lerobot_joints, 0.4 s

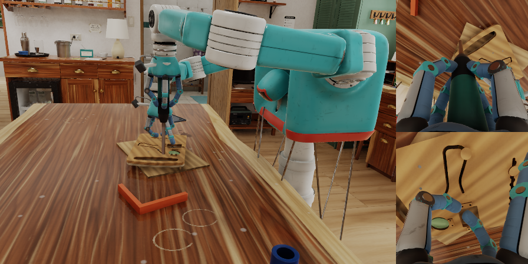R joints 70 25 -62 85 -110 94 43, 474 -63 824, 0 0 -100, -90 -43 0, 7, tips 0 -10 111, 93 0 111, 0 10 111, -96 0 109. L joints 89 44 -66 96 -84 94 73, 463 114 980, 0 -5 -100, 100 3 0, 21, tips 0 17 122, 17 0 122, 0 -17 122, -18 0 122. Torso joints 394. Base. Camera 477 953 1166, -12 -95 -30, -99 12 5
{"right_j1.pos": 70.1, "right_j2.pos": 24.9, "right_j3.pos": -62.4, "right_j4.pos": 84.6, "right_j5.pos": -109.6, "right_j6.pos": 94.3, "right_j7.pos": 43.4, "right_grip.pos": 6, "right_thumb_x.pos": 0.0, "right_thumb_y.pos": -10.4, "right_thumb_z.pos": 111.0, "right_index_x.pos": 92.9, "right_index_y.pos": 0.0, "right_index_z.pos": 111.5, "right_middle_x.pos": 0.0, "right_middle_y.pos": 10.1, "right_middle_z.pos": 110.6, "right_ring_x.pos": -96.2, "right_ring_y.pos": 0.0, "right_ring_z.pos": 108.6, "left_j1.pos": 89.0, "left_j2.pos": 43.7, "left_j3.pos": -65.7, "left_j4.pos": 96.4, "left_j5.pos": -84.0, "left_j6.pos": 94.3, "left_j7.pos": 73.4, "left_grip.pos": 16, "left_thumb_x.pos": 0.0, "left_thumb_y.pos": 17.4, "left_thumb_z.pos": 122.3, "left_index_x.pos": 17.0, "left_index_y.pos": 0.0, "left_index_z.pos": 122.2, "left_middle_x.pos": 0.0, "left_middle_y.pos": -16.5, "left_middle_z.pos": 122.3, "left_ring_x.pos": -17.6, "left_ring_y.pos": 0.0, "left_ring_z.pos": 122.3, "t1.pos": 394.1, "forward.pos": 0.0, "left.pos": 0.0, "turn_left.pos": 0.0}

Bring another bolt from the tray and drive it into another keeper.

{"right_j1.pos": 65.7, "right_j2.pos": 39.9, "right_j3.pos": -60.9, "right_j4.pos": 97.8, "right_j5.pos": -106.4, "right_j6.pos": 94.2, "right_j7.pos": 32.0, "right_grip.pos": 6, "right_thumb_x.pos": 0.0, "right_thumb_y.pos": -10.4, "right_thumb_z.pos": 110.9, "right_index_x.pos": 96.3, "right_index_y.pos": 0.0, "right_index_z.pos": 108.2, "right_middle_x.pos": 0.0, "right_middle_y.pos": 10.3, "right_middle_z.pos": 110.6, "right_ring_x.pos": -96.2, "right_ring_y.pos": 0.0, "right_ring_z.pos": 108.7, "left_j1.pos": 93.7, "left_j2.pos": 29.5, "left_j3.pos": -67.6, "left_j4.pos": 84.5, "left_j5.pos": -85.5, "left_j6.pos": 93.6, "left_j7.pos": 76.3, "left_grip.pos": 4, "left_thumb_x.pos": 2.0, "left_thumb_y.pos": -6.6, "left_thumb_z.pos": 107.3, "left_index_x.pos": -19.0, "left_index_y.pos": -5.0, "left_index_z.pos": 95.2, "left_middle_x.pos": 8.0, "left_middle_y.pos": 20.5, "left_middle_z.pos": 93.3, "left_ring_x.pos": 17.4, "left_ring_y.pos": -2.0, "left_ring_z.pos": 91.3, "t1.pos": 394.1, "forward.pos": 0.1, "left.pos": 0.0, "turn_left.pos": 0.0}
